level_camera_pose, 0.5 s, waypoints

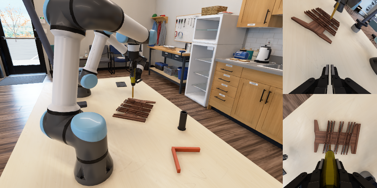R -48 271 1062, 0 100 0, -22 0 -98, 29. L -55 438 1350, -27 64 -72, -89 -45 -6, 5. Camera 521, 1 37 93, 100 -3 0
R488568516500600500478500402029 L486610588473564428411455494005

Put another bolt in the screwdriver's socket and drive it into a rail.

R482568491500600499478499402019 L473609613475586455441449437008
